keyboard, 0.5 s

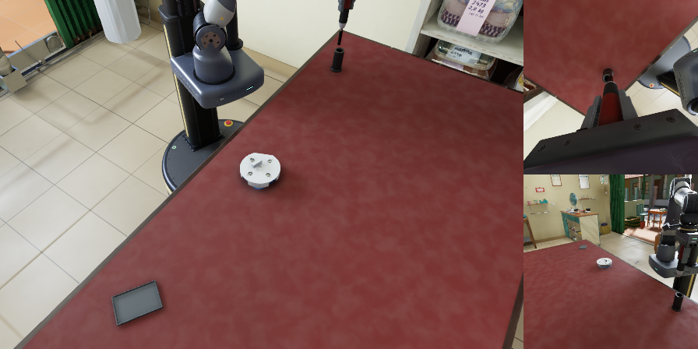R 298 688 1303, 0 100 1, -92 1 -39, 31. Base. Camera 966, 0 78 62, 100 0 0

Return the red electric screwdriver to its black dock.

> d9 f15 w18 x31
